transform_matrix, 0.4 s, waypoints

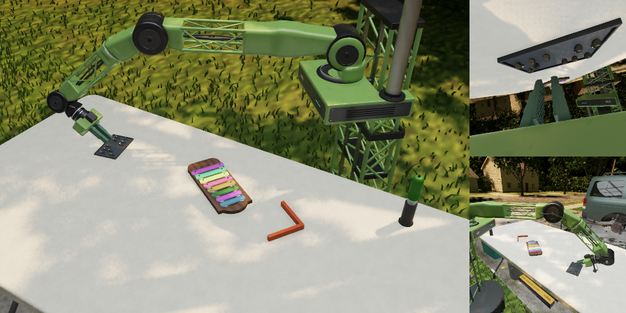R 943 -70 43, -69 44 -58, -54 -84 -1, 14. Base. Camera 732 1566 1123, -14 -80 -59, -99 17 1
matrix: 0.490 -0.538 -0.686 0.943 -0.307 -0.843 0.442 -0.070 -0.816 -0.006 -0.578 0.043; gripper: 0.014
base: 0.000 0.000 0.000

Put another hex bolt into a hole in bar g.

matrix: 0.453 -0.622 -0.639 0.956 -0.356 -0.783 0.510 -0.064 -0.817 -0.003 -0.576 0.031
